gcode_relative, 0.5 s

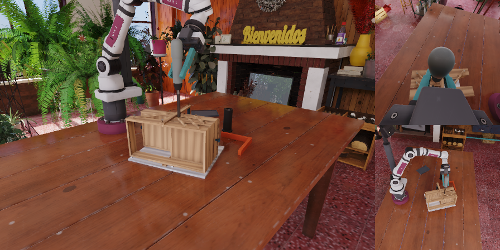R 447 -1 297, 17 -62 -77, -97 -26 0, 29. Camera 954 -446 395, -67 65 -36, 69 72 -1

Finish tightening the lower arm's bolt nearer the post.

G91 G1 X-0.3 Y0.2 Z-3.5 A0.0 B0.0 C0.0 S0.3
